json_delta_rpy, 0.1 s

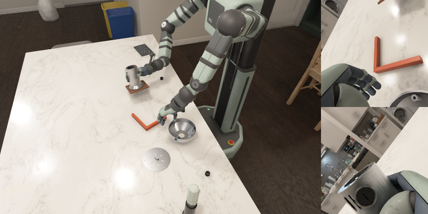R 587 14 896, 53 83 17, 84 -49 -22, 38, tips 13 14 103, 17 66 104, 3 63 105, -11 66 102. L 490 339 853, -11 7 -99, -85 50 13, 34, tips 13 -16 104, 18 -62 105, 3 -63 105, -10 -63 102. Base. Camera 733 978 1613, -22 -68 -70, -95 31 -1

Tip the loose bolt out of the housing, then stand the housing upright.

{"right": {"position": {"x": 1.0, "y": -9.0, "z": 2.3}, "rotation": {"roll": 3.5, "pitch": 1.3, "yaw": 0.0}, "grip": 0.28}}
